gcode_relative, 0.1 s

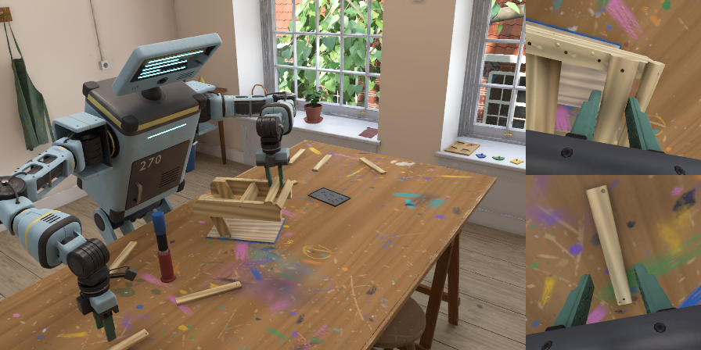R 489 -533 82, 0 0 -100, 98 -17 0, 50. L 453 214 176, 7 3 -100, 90 43 7, 31. Base. Camera 1383 -965 868, -59 70 -40, 78 62 -6

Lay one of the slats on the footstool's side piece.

T2 G91 G1 X-0.8 Y-0.6 Z0.8 A1.3 B-2.5 C-0.6 S34.8
